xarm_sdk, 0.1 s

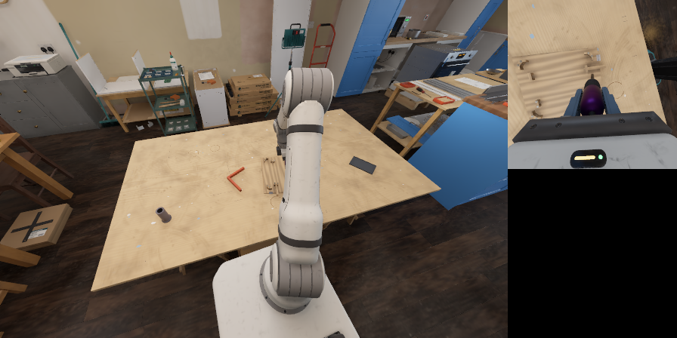R 518 -237 186, -20 -18 -96, -93 34 13, 35. Base. Head -19 48. Camera -1 125 824, 64 -21 -74, -32 -95 0
arm.set_servo_cartesian([518.0, -237.0, 185.9, 172.3, -13.4, -108.2])
arm.set_gripper_position(271)
base.move(0.0, 0.0, 0.0)
head.move(-18.5, 47.9)

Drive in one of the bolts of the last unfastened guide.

arm.set_servo_cartesian([527.4, -197.3, 193.0, 176.9, -6.4, -109.0])
arm.set_gripper_position(2)
head.move(-18.4, 47.9)
